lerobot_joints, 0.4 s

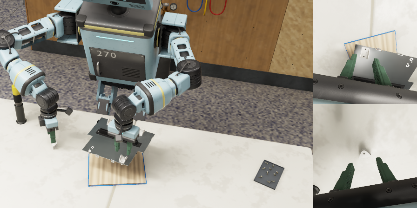R joints 113 40 -117 105 -97 65 -58, 463 -208 68, 0 0 -100, 83 56 0, 52. L joints 116 23 -101 72 -84 83 37, 594 144 187, 0 1 -100, -21 -98 -1, 38. Torso joints 443. Base. Camera 1717 380 1291, -79 -9 -60, -16 98 7
{"right_j1.pos": 113.5, "right_j2.pos": 40.3, "right_j3.pos": -116.8, "right_j4.pos": 105.2, "right_j5.pos": -96.8, "right_j6.pos": 64.8, "right_j7.pos": -58.0, "right_grip.pos": 47, "left_j1.pos": 115.9, "left_j2.pos": 22.5, "left_j3.pos": -100.6, "left_j4.pos": 72.0, "left_j5.pos": -84.3, "left_j6.pos": 82.6, "left_j7.pos": 36.7, "left_grip.pos": 35, "t1.pos": 443.1, "forward.pos": 0.0, "left.pos": 0.0, "turn_left.pos": 0.0}

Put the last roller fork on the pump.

{"right_j1.pos": 111.8, "right_j2.pos": 39.5, "right_j3.pos": -117.0, "right_j4.pos": 103.8, "right_j5.pos": -98.0, "right_j6.pos": 63.6, "right_j7.pos": -57.9, "right_grip.pos": 47, "left_j1.pos": 115.9, "left_j2.pos": 22.5, "left_j3.pos": -100.6, "left_j4.pos": 72.0, "left_j5.pos": -84.3, "left_j6.pos": 82.6, "left_j7.pos": 36.7, "left_grip.pos": 35, "t1.pos": 443.0, "forward.pos": 0.1, "left.pos": 0.0, "turn_left.pos": 0.0}
